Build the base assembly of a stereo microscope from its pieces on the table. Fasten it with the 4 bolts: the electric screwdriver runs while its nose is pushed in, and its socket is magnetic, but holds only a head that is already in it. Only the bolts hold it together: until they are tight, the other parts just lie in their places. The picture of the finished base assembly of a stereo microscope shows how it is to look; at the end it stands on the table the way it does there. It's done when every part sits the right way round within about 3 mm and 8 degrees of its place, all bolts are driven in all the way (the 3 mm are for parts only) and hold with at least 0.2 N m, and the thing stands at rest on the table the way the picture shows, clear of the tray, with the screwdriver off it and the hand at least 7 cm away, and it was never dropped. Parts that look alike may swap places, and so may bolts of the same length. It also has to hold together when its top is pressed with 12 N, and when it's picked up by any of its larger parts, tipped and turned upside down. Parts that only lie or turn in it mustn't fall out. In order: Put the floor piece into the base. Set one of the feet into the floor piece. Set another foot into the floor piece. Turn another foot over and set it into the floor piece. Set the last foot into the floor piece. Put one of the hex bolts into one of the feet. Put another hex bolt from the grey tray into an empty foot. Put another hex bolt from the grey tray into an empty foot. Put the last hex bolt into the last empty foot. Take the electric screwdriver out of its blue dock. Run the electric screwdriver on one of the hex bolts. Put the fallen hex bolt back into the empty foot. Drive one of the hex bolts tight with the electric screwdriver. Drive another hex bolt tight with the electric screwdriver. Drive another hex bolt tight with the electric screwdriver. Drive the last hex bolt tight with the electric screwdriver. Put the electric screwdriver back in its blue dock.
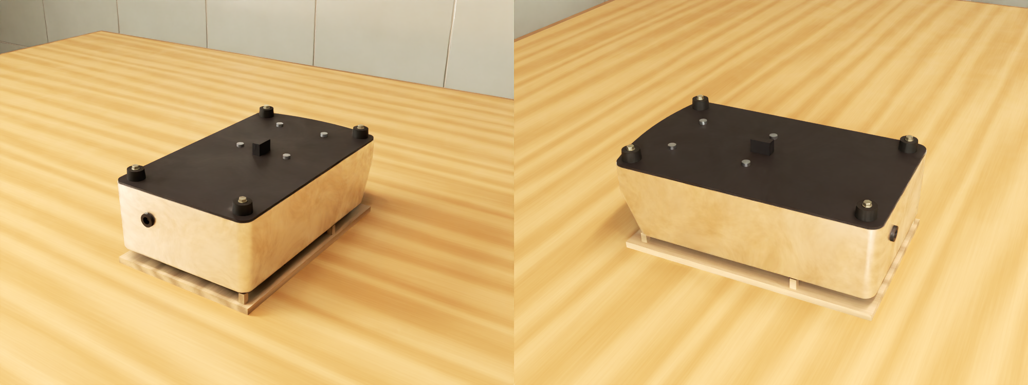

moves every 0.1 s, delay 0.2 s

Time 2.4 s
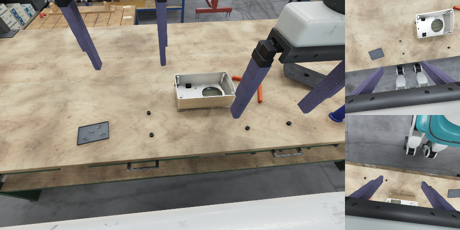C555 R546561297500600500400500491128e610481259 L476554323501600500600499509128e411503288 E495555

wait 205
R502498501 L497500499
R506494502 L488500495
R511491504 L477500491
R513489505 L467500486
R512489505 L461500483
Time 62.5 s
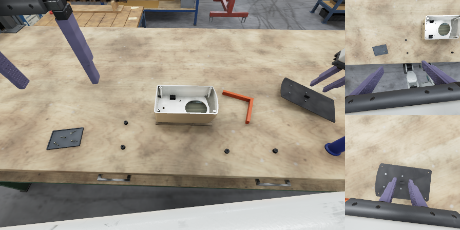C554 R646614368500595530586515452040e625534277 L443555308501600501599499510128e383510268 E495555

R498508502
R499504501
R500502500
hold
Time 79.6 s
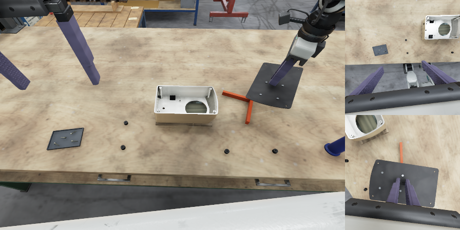C554 R588599360499600506549495587018e617525286 L443555308501600501599499510128e383510268 E495555

R458494494495467500500
R458495494495467501500e476495519
R458496495495468501500
R459497495495468502500
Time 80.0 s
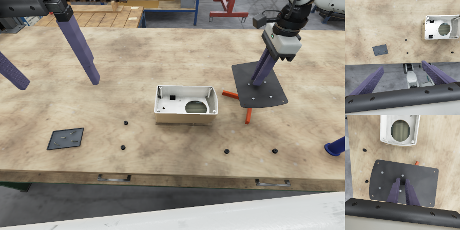C554 R570597357499600498499502600018e609524294 L443555308501600501599499510128e383510268 E495555

R458498495495467503500
R458500494495467504500
R457500495496468504500
R457501495496468505500
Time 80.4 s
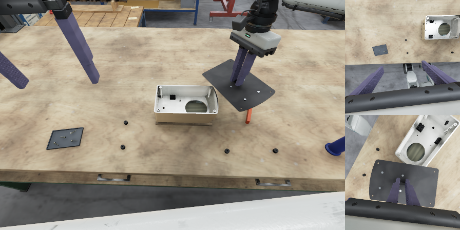C554 R552596354499599489450509586018e597523302 L443554308501600501599499510128e383509268 E495555

R457500495495468506500
R457501494495468506500
R459502494496469506500
R463505494496472507500
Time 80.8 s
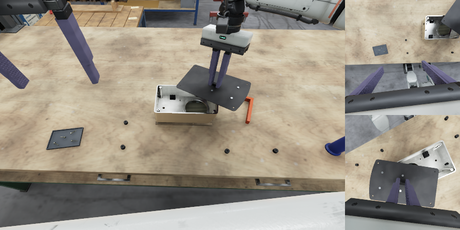C554 R533597351499598481414509551018e583526308 L443555308501600501599499510128e383509268 E495555

R469509495497476506500
R479516497498484504500
R489518499499492502500
R496514500500497501500e494505501
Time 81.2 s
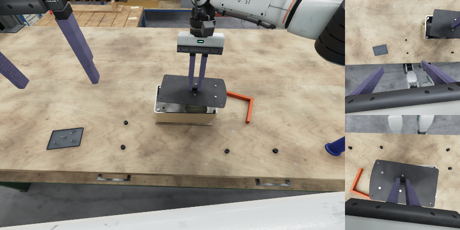C554 R517600349500597474400502509018e568530311 L443555308501600501599499510128e383509268 E495555

R499509501
R500504501
R500501500
hold
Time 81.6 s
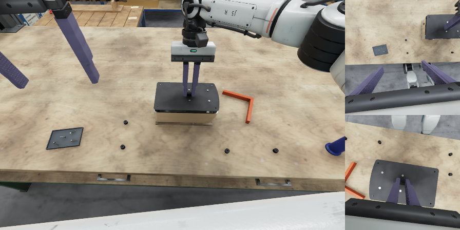C554 R514606348500596473400500502018e564533312 L443554308501600501599499510128e383509268 E495555

hold
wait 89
R500499500
R500501500500499500500
R500502500
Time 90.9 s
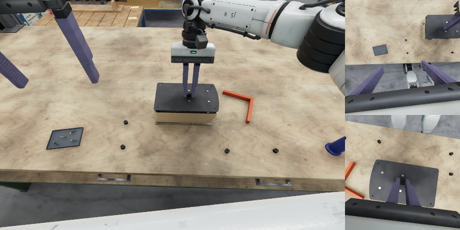C554 R514607349500596473400500502018e564534312 L443554308501600501599499510128e383509268 E495555

R499502500501499500500
R499502500
R500501500
R500500500
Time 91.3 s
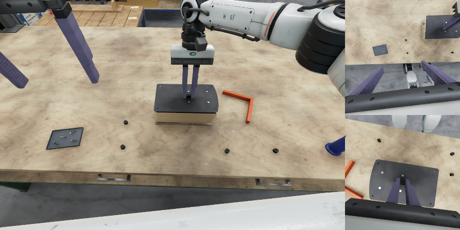C554 R513608349500597474400500500018e564534312 L443554308501600501599499510128e383509268 E495555

R500500500
R500501500
R500501500
R500498500
hold
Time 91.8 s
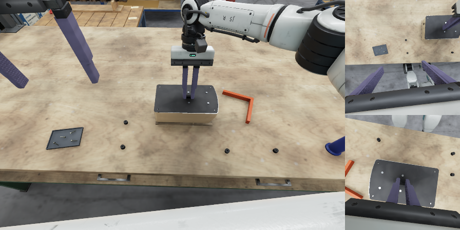C554 R513609349500597474400500500018e564535312 L443554308501600501599499510128e383509268 E495555

hold
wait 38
R501499500
R501499500500501500500
hold
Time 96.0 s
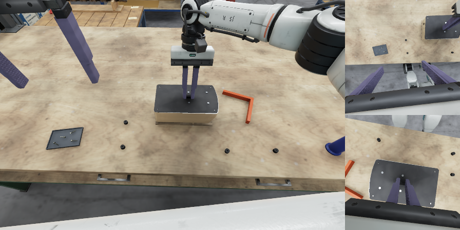C554 R513609349500597474400500500018e564535312 L443554308501600501599499510128e383509268 E495555

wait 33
R500498499500500500516
R500500499
hold
hold
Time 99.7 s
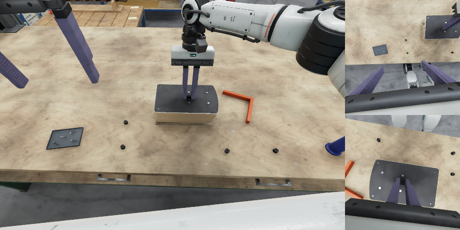C554 R514609349500597474400500501018e565535312 L443554308501600501599499510128e383509268 E495555

hold
hold
hold
hold
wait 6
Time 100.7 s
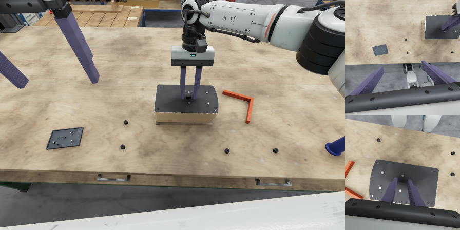C554 R514609349500597474400500501034e565535312 L443554308501600501599499510128e383509268 E495555

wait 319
R499495500 L500505503500496500500
R499486499 L499514507500488500500
R493480495500504501500 L497523512500479500500
R483481489501511502500 L496531516500472500500
R472486482501518503500 L497533517500470500500
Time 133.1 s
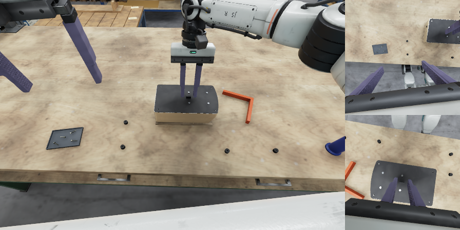C554 R513605348499597474400500502034e565533312 L442558311501600501597499523128e383510269 E495555

R463491476501523504500 L497531516500472500500
R458496472500526506500 L497525514501477499500
R456500471498528506500 L498518510501483499500e500503501
R456505471497528507500 L499511506501489500500
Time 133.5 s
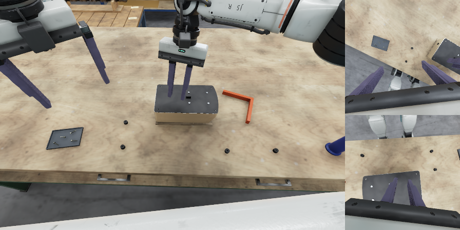C554 R500600339488597478405495530034e569530311 L441572318501600500579499562128e383515271 E495555

R456509471496528507500
R458514472495528508500e500505500
R459518473494528508500
R461520474492527508500
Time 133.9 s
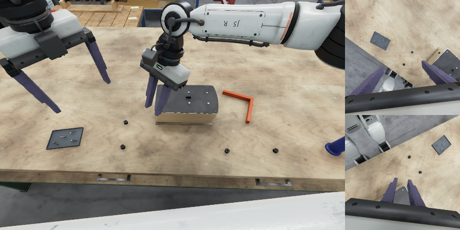C554 R480603326470594483427489567034e570531311 L441576320501600502569498572128e383516271 E495555

R461522474491526509500
R464524476491524508500
R468524479492521508500 L500501500
R474523483493517507500
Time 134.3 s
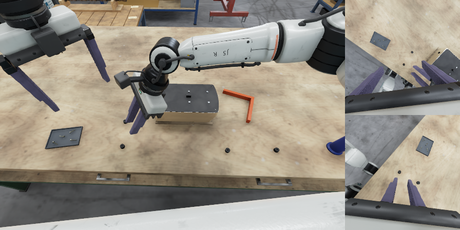C554 R466608315453587489462492592034e570532310 L443573321501600502571498570128e385514273 E495555

R482522488495512505500
R489519493497507503500
R496514498
R500509501
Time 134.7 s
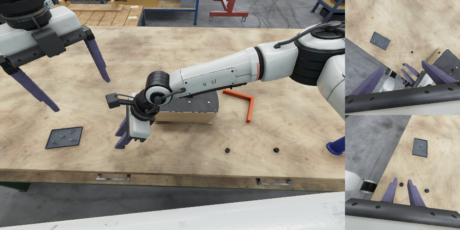C554 R455618308444582492485499599034e565538310 L443573321501600502571498570128e385514273 E495555

R500505501500500500500
R500503500
hold
R500500501
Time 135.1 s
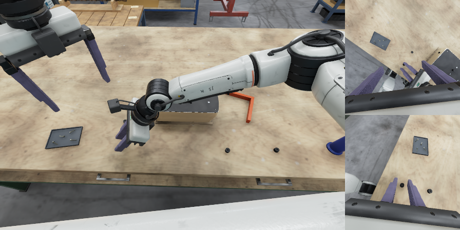C554 R455622308443582492486499599034e564541310 L443573321501600502571498570128e385514273 E495555

hold
hold
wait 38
R500502500500500500495
R500508500
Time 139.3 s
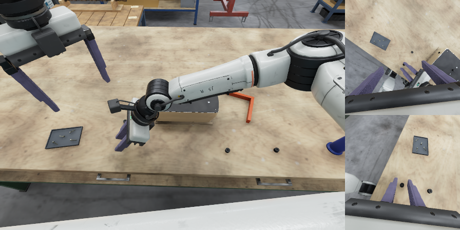C554 R455622308443582492486499599034e564542310 L443573321501600502571498570128e385514273 E495555

R500512501
R500510501
R500507500
R500505500
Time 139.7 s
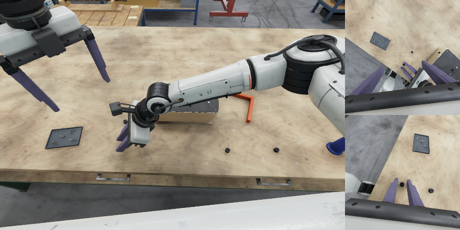C554 R455625308443582492486499599029e564544310 L443573321501600502571498570128e385514273 E495555

hold
hold
R500500500500500500495
hold
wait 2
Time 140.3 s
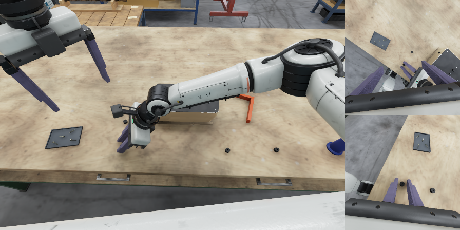C554 R455627308443582492486499599029e563545310 L443573321501600502571498570128e385514273 E495555

R500500500500500500495
hold
R500500500500500500495
hold
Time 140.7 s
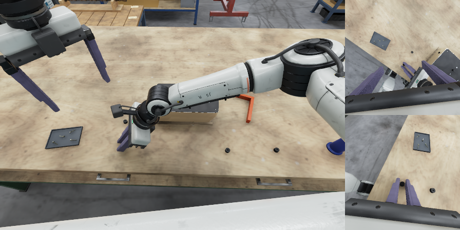C554 R455627308443582492486499599019e563545310 L443573321501600502571498570128e385514273 E495555

R500500500500500500495
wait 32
R500499500
R500491500
R501482500
R505477503499502499500
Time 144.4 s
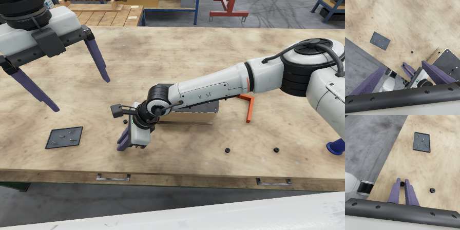C554 R455626308443582492486499599015e563545310 L443573321501600502571498570128e385514273 E495555

R510475506499504498500
R518476512499508497500
R526477518499512496500
R533479523499515496500
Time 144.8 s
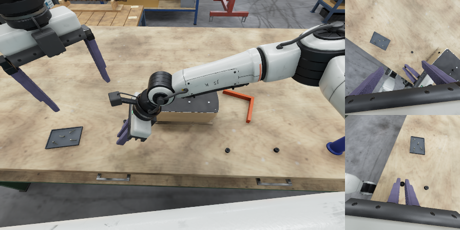C554 R458616310444583495491500600015e566539310 L443573321501600502571498570128e385514273 E495555

R537482525499517495500e526476495
R539483526499518495500
R539483526499518496500
R540484527500518497500
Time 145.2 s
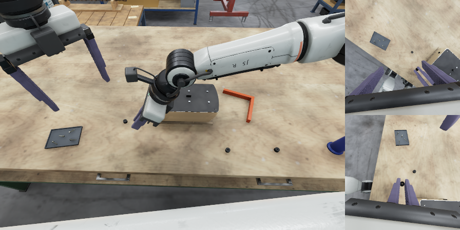C554 R473607321450586506515501599015e577528309 L443572321501600502571498570128e385514273 E495555

R540486528500518497500
R540488528501519498500e523485489
R541489528501519498500
R541491529501519499500
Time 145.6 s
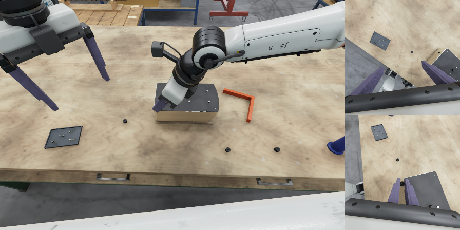C554 R491599333457588519542501591015e589521304 L443572321501600502571498570128e385513273 E495555

R542494529502519500500
R542496529503518500500
R542498528503518501500
R542501528503519502500e520501487
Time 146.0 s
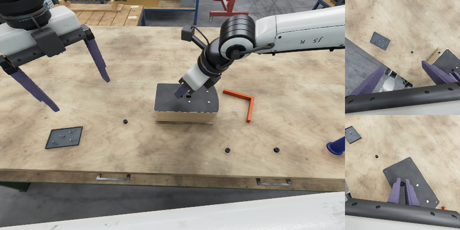C554 R509596345465588533566499575015e600519299 L443573321501600502571498570128e385514273 E495555

R542502528503518502500
R539502527504516503500
R535504523504515503500
R528507518503512502500
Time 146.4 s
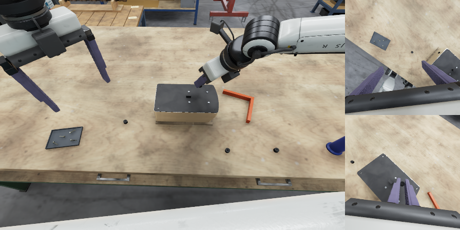C554 R528597358473585545584498554015e609520293 L443573321501600502571498570128e385514273 E495555

R520510514502509502500
R511511508501505501500
R504509502
R501506500
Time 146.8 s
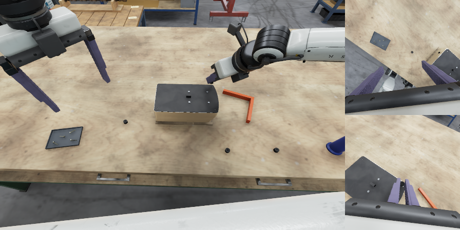C554 R539601365477582553592500540015e614524289 L443573321501600502571498570128e385514273 E495555

R500503500
hold
hold
hold
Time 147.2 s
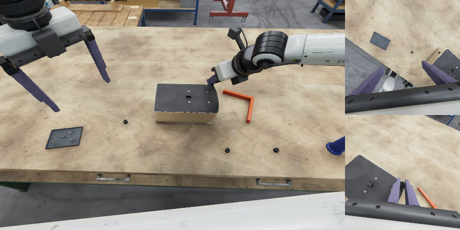C554 R539603365478582553592500539015e614526289 L443573321501600502571498570128e385514273 E495555

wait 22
R500502499
R500503499e499498500
R500504500
R500504500
R500504500
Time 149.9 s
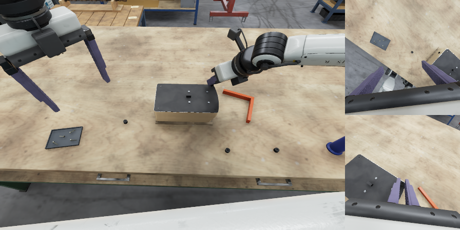C554 R539604365478582553592500539015e614525289 L443573321501600502571498570128e385514273 E495555

R500504499
R500503500
R500502500
R500502500
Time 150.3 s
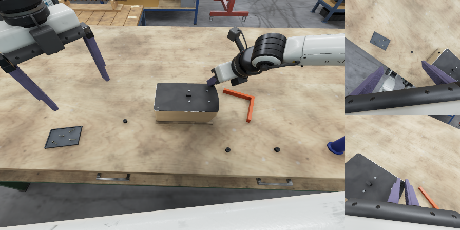C554 R539604365478582553592500539015e614525290 L443572321501600502571498570128e385513273 E495555

R500502500
R500500500
hold
hold
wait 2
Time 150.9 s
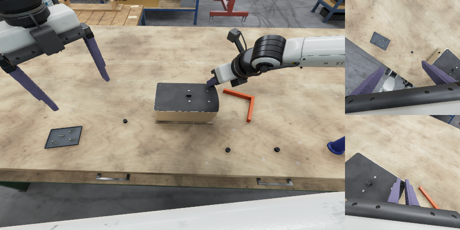C554 R539605365478582553592500539015e614525290 L443572321501600502571498570128e385513273 E495555

hold
hold
hold
hold
hold
hold
hold
hold
hold
hold
hold
hold
hold
hold
hold
hold
hold
hold
R500501500
hold
R500502500
R500503500
R500500500
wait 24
R500501500
R501502500
hold
R500500500
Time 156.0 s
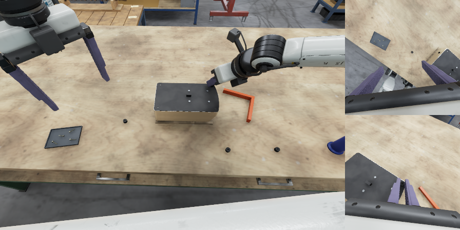C554 R539605365478582553592500539015e614525290 L443572321501600502571498570128e385513273 E495555

hold
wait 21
R501501501
hold
R501502500
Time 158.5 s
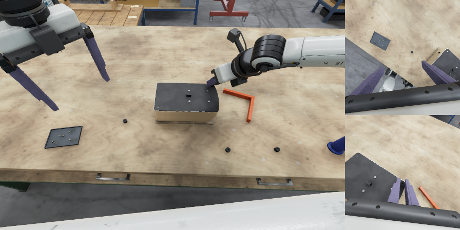C554 R539605365478582553592500539015e614525290 L443572321501600502571498570128e385513273 E495555

R501503500
R500500500
hold
hold
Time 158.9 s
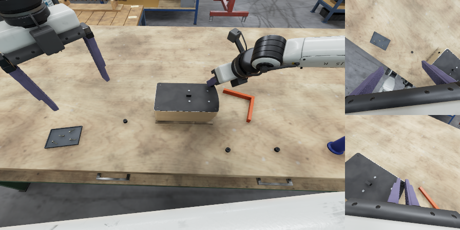C554 R539605365477582553592500540015e614525290 L443572321501600502571498570128e385513274 E495555

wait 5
R500500500500500500514
R501500500501500500512
hold
hold
hold
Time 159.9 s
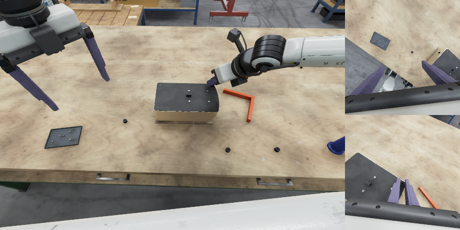C554 R540605365478582553592499539015e614525289 L443572321501600502571498570128e385513273 E495555

hold
hold
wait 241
R500495500
R501486499499501500500
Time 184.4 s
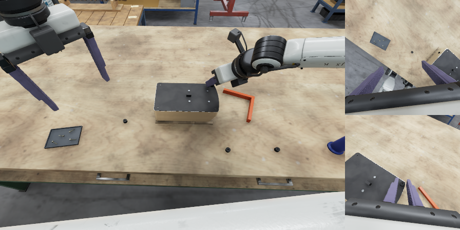C554 R540605365478582553592499539027e614525289 L443572321501600502571498570128e385513273 E495555

R507483492497505501507
R517488482494510502500
R525496474491515503500
R531505467489520504500
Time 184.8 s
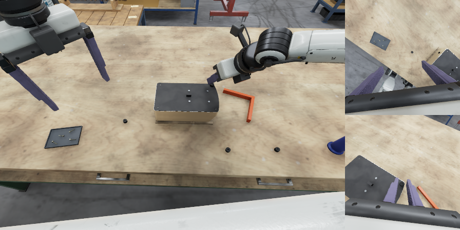C554 R541600363479582553593501536027e615524288 L443572321501600502571498570128e385513273 E495555

R534511463489523503500e517501479
R535514461489523502500
R535514460490524502500
R536513461491525501500
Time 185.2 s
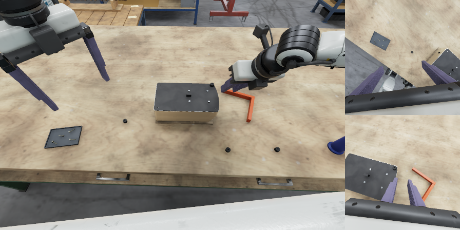C554 R554601350488589545599509508034e623523279 L443572321501600502571498570128e385514273 E495555

R536514461491525500500e514505478
R536514461491525500500
R536514461493525499500
R536514461494525498500
